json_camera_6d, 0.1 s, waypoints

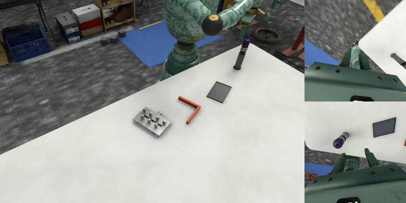R 491 -366 1206, -1 68 74, -54 61 -57, 56. L 784 -618 1437, 0 67 74, -41 68 -61, 24. Base. Camera 911, 0 -67 -74
{"right": {"position": [0.491, -0.366, 1.206], "rotation": [0.840, 0.405, -0.360, -0.542, 0.614, -0.574], "gripper": 0.056}, "left": {"position": [0.784, -0.618, 1.437], "rotation": [0.912, 0.306, -0.275, -0.411, 0.677, -0.610], "gripper": 0.024}, "base": [0.000, 0.000, 0.000]}

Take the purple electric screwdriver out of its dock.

{"right": {"position": [0.527, -0.377, 1.236], "rotation": [0.780, 0.464, -0.420, -0.626, 0.574, -0.528], "gripper": 0.056}, "left": {"position": [0.783, -0.619, 1.437], "rotation": [0.912, 0.306, -0.274, -0.411, 0.677, -0.611], "gripper": 0.024}, "base": [0.000, 0.000, 0.000]}
